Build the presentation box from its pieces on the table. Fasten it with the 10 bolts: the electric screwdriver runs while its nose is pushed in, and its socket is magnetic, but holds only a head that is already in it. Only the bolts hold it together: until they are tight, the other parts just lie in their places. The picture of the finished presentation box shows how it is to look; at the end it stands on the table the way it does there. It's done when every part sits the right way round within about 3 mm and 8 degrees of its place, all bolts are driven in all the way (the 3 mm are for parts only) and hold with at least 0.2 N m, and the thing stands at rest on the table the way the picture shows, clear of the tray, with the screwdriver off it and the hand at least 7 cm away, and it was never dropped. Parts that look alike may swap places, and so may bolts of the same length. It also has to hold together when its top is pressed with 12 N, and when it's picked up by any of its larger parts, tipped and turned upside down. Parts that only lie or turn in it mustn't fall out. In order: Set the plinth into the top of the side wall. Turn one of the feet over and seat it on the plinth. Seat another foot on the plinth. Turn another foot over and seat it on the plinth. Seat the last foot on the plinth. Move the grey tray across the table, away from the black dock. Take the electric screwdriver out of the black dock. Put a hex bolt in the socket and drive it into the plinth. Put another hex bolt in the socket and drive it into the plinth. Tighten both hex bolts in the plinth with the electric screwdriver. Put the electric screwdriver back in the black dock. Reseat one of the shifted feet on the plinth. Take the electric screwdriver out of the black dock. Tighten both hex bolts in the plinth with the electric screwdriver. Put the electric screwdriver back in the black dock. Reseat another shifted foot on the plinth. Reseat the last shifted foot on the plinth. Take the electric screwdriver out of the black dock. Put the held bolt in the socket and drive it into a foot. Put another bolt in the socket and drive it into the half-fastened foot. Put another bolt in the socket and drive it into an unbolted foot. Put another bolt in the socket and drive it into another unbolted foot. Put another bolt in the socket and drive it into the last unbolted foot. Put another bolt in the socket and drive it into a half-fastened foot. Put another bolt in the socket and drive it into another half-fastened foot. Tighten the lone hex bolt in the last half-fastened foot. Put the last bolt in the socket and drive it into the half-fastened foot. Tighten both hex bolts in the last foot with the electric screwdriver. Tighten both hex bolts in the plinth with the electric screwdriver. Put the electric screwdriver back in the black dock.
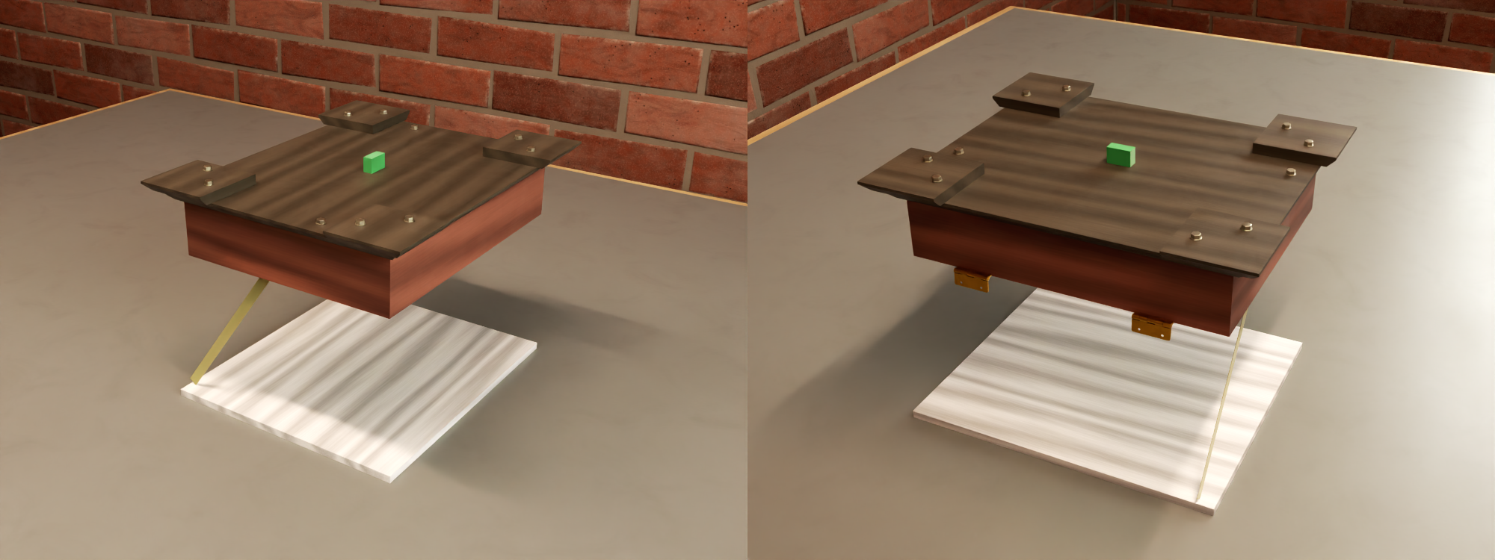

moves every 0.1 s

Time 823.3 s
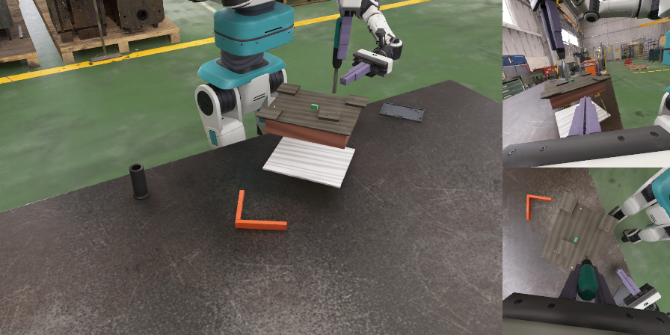C537 R562621540499600500508500600027e491573529 L573657574426514434433501574002e611632692

hold
hold
hold
hold
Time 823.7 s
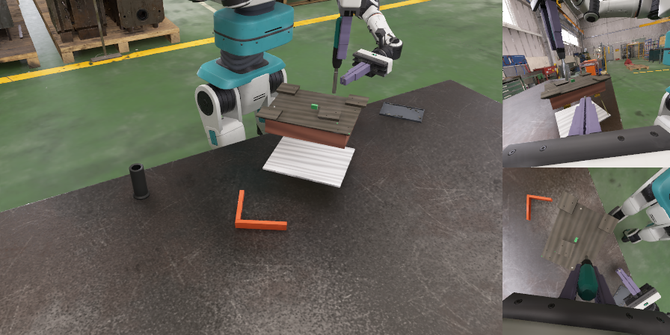C537 R562621540499600500508500600027e491573529 L573657574426514434433501574002e611632692

hold
hold
hold
hold
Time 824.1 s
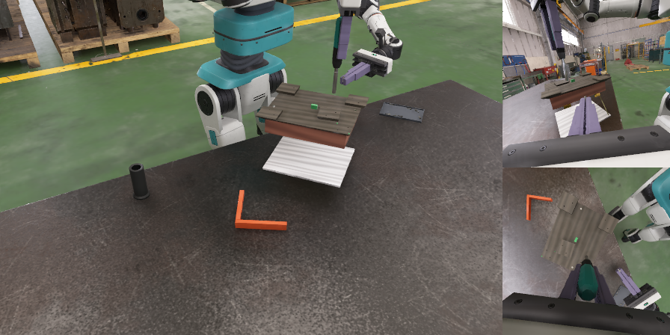C537 R562621540499600500508500600027e491573529 L573657574426514434433501574002e611632692

hold
hold
hold
R500497500
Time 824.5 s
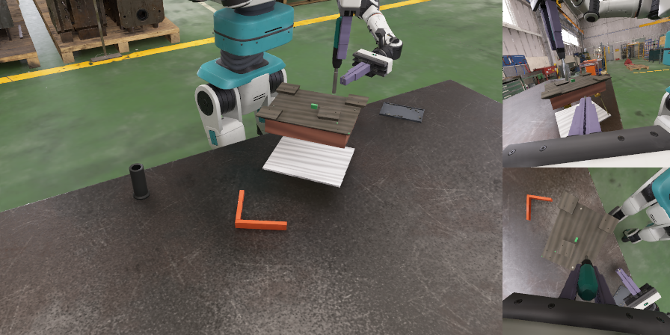C537 R562621540499600500508500600027e491573529 L573657574426514434433501574002e611632692

R499494500500503500500
R497492501500510500500e496488501
R495492501500518500500
R492494500500529500500e491490499
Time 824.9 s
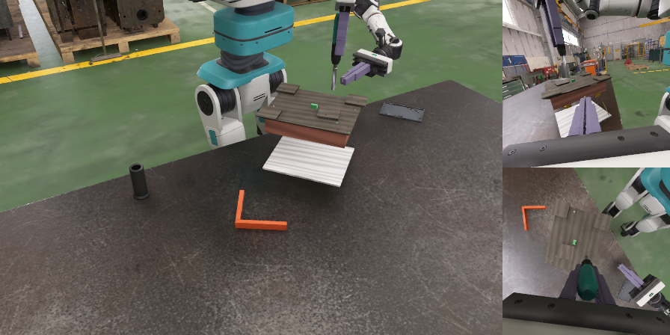C537 R561619540499600500528500596027e489570530 L573657574426514434433501574002e611632692

R488497500500538500500
R487498499500543500500
R486499499500546501500
R486499499500547501500
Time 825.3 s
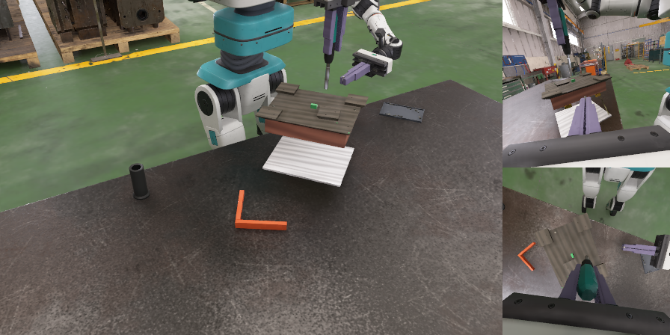C537 R555618539499600500582501557027e484568528 L573657574426514434433501574002e611632692

R487498499500547500500
R487498500500547500500e487493498
R487499500500547501500
R487499499500547500500
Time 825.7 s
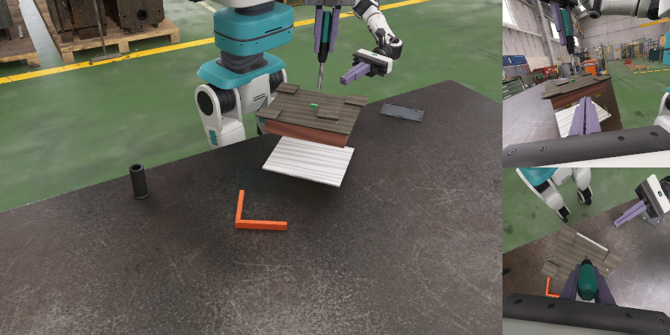C537 R549618539499600500599501489027e478566527 L573657574426514434433501574002e611632692

R487500498500547500500
R487499499500547500500
R487499500500547501500e486492500
R487499500500547500500
